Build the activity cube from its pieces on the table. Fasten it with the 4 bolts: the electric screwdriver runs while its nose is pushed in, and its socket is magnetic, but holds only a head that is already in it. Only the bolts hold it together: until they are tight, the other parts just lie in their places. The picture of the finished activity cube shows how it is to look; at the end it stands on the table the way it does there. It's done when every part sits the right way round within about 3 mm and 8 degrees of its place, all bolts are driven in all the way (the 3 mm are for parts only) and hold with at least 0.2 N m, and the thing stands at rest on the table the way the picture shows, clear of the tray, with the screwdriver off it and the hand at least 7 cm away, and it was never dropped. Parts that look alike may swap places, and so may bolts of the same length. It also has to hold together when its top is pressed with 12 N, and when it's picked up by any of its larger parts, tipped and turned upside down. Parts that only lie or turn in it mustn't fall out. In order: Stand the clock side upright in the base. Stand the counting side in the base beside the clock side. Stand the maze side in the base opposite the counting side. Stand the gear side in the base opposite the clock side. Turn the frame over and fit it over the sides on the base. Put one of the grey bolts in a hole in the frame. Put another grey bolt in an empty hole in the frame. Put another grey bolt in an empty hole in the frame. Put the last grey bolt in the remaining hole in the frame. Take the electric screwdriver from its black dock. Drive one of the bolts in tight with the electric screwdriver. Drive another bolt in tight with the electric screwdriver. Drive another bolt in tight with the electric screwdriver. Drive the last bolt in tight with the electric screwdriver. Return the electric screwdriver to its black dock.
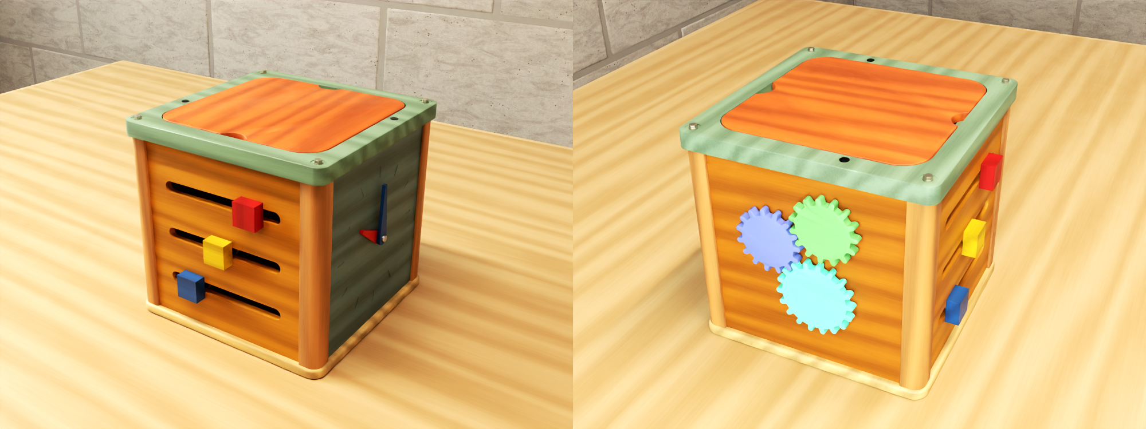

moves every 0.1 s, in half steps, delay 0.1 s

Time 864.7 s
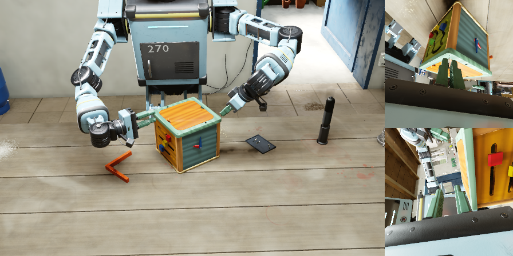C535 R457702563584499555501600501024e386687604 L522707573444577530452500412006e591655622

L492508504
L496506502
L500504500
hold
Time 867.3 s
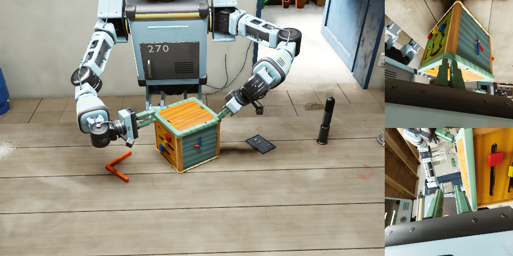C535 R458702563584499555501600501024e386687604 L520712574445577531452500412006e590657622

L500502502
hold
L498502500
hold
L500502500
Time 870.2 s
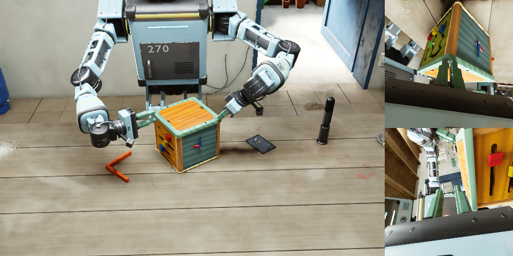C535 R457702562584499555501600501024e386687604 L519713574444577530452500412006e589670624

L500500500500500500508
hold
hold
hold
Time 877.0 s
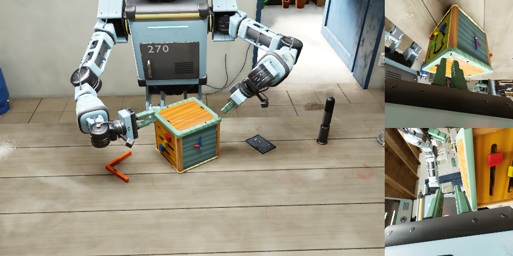C535 R457702562584499555501600501024e386687604 L525706573447581525448492415011e592667625

L558550515454522491500
L562556517448526489500
L564558520448528485500
L564556520450528481500
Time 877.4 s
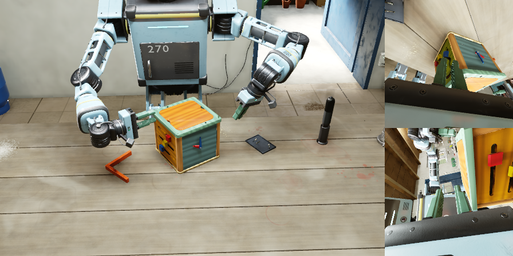C535 R458702562584499555501600501024e386687604 L538717577456590503432469433011e601667639

L564554518451530477500
L564552516453530475500
L566552518455528471500
L568552520457528469500
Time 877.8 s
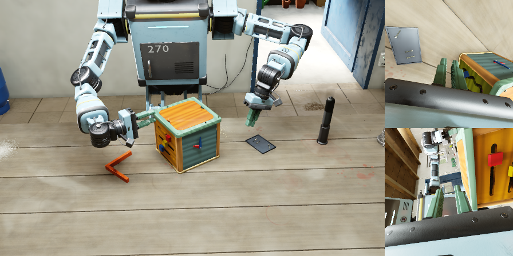C535 R457702562584499555501600501024e386687604 L552729581471593477414464464011e609665655

L565552524461528465500
L563550524463528463500
L560550521465526463500
L554552519469522467500
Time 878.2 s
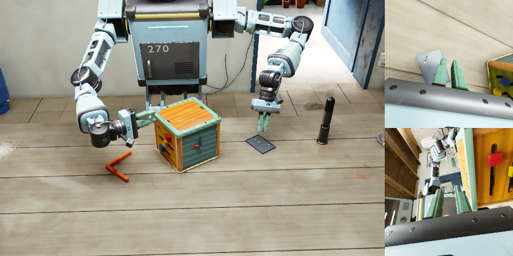C535 R457702563584499555501600501024e386687604 L566740586487588454402482493011e613662668

L542552513477516473500
L530550509484510482500
L516544502492506490500
L508536500
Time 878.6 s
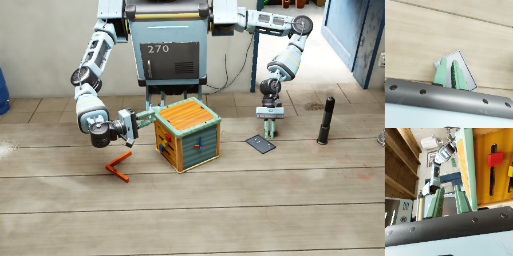C535 R458702563584499555501600501024e386687604 L574752589496582442400499505011e613662672

L502526500
L502516500
hold
hold
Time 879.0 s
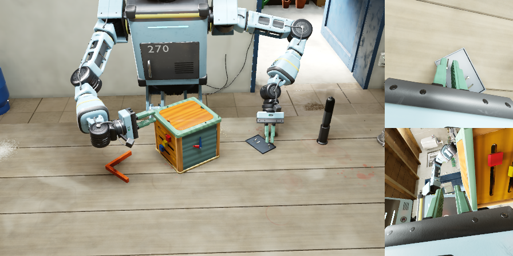C535 R457702562584499555501600501024e386687604 L575757588497581442400500506011e612665670

hold
hold
L500500500
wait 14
L500502500
hold
L502504502498500498500
L502508502
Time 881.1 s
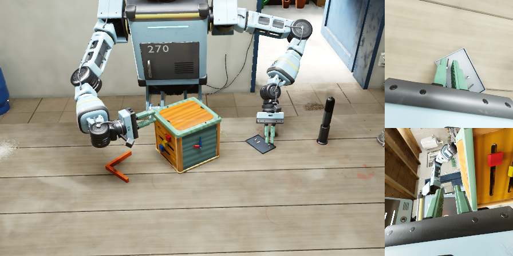C535 R457702562584499555501600501024e386687604 L575757589497581442400500506011e612665670

L500510500
L500508498
L502508500
L502506502
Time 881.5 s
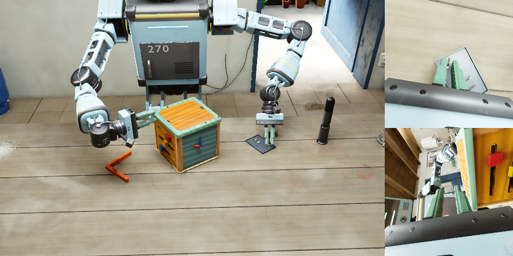C535 R457702562584499555501600501024e386687604 L575759589497581441400501506011e612667670

L500506502
L498506500
L500508500
L500508500
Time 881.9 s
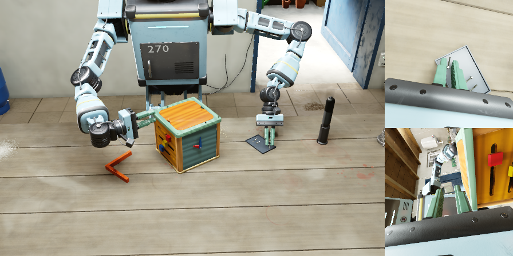C535 R457702563584499555501600501024e386687604 L575760589497581441400501506011e612667670

L500506500
L500500500
hold
hold
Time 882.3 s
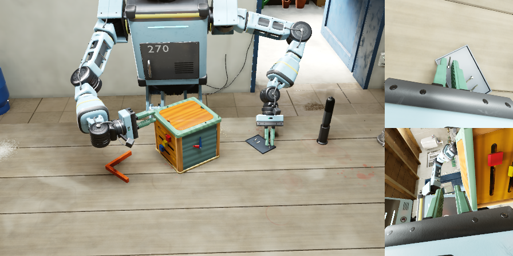C535 R457702563584499555501600501024e386687604 L575760589497581441400501506011e612668670

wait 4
L500500500500500500489
hold
hold
hold
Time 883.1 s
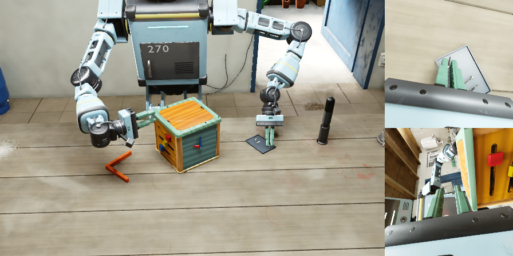C535 R457702563584499555501600501024e386687604 L575760589497581441400501506006e612668670

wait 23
L500494500
L500488500
L498476500
L494462502502500502500
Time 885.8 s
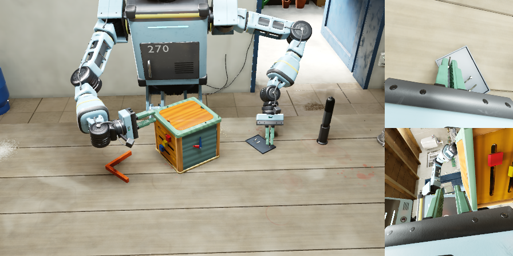C535 R457702562584499555501600501024e386687604 L575759589497581441400501506006e612667670

L482450504510498506500
L466444507516496510500
L448442513526492517500
L432442516534490521500
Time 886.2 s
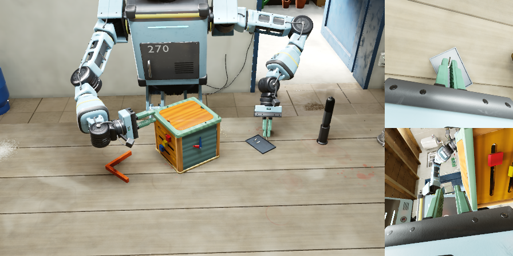C535 R457702563584499555501600501024e386687604 L570747590494585448400495503006e613662672

L423442520538488521500
L419444522542488521500
L417444522544488521500
L416446518546486519500
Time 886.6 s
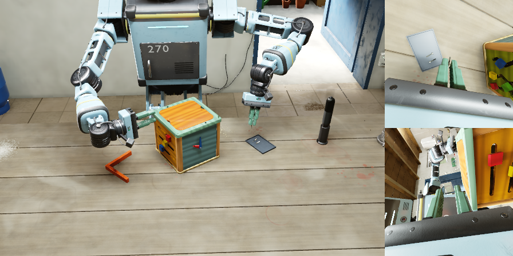C535 R457702563584499555501600501024e386687604 L553735595483595474403480490006e612663666

L414446518548486515500e476524421
L413446520548486513500
L415446520548484513500
L415448520550484511500
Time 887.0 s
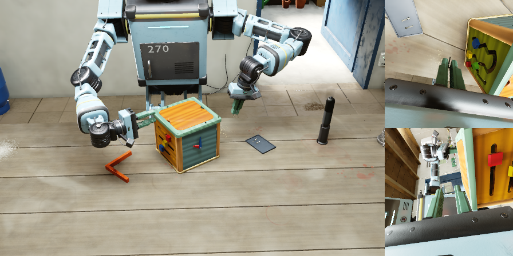C535 R457702562584499555501600501024e386687604 L537724599474597501407475474006e607668651

L415448522550486509500
L415448524550486507500
L413448524552488503500
L411450522552490501500e436510426
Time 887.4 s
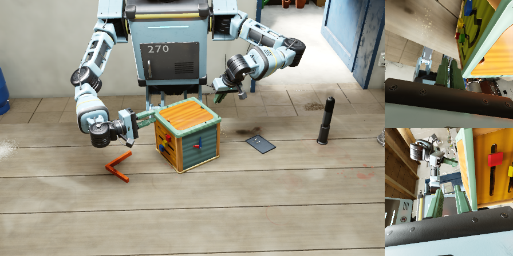C535 R458702562584499555501600501024e386687604 L518712604465588533413482455006e597672634

L418462518546490501500
L434476514538492501500
L454494511528494501500
L472508507516496500500
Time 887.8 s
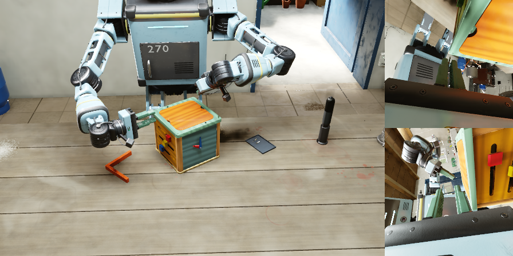C535 R457702562584499555501600501024e386687604 L499704608461570560416501445006e584675620

L488514504508498500500
L496514502
L500510500
hold
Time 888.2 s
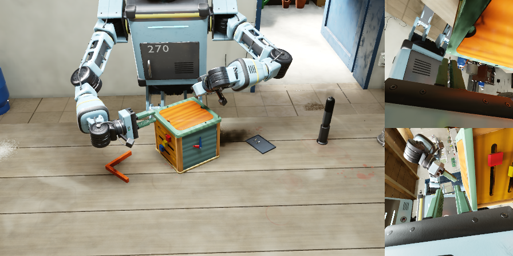C535 R458702563584499555501600501024e386687604 L496706609461566564417504444006e581677618

hold
L500500500
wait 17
L500500502
L496502506
L494504512
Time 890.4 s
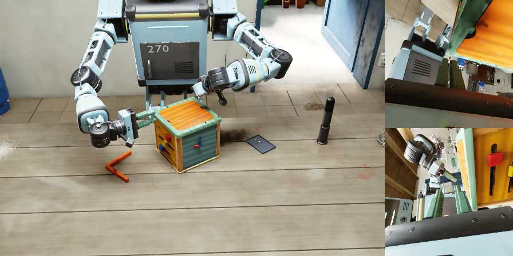C535 R457702562584499555501600501024e386687604 L496707609461567563417504444006e581678619

L492506516
L490506516
L492508514
L494508508
